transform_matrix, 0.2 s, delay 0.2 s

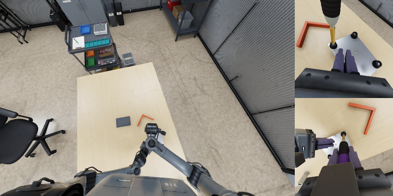R 257 -19 218, 0 0 -100, 100 0 0, 29. L 194 -28 99, 69 -35 -64, -45 -89 0, 9. Base. Camera 216 4 1055, 36 2 -93, 7 -100 0
right matrix: 0.004 1.000 -0.003 0.257 1.000 -0.004 0.001 -0.019 0.001 -0.003 -1.000 0.218; gripper: 0.029
left matrix: 0.571 -0.452 0.685 0.194 -0.289 -0.892 -0.347 -0.028 0.768 0.001 -0.640 0.099; gripper: 0.009
base: 0.000 0.000 0.000

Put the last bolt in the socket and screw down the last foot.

right matrix: 0.004 1.000 -0.002 0.257 1.000 -0.004 0.001 -0.021 0.001 -0.002 -1.000 0.213; gripper: 0.000
left matrix: 0.571 -0.452 0.685 0.194 -0.289 -0.892 -0.348 -0.028 0.768 0.000 -0.640 0.100
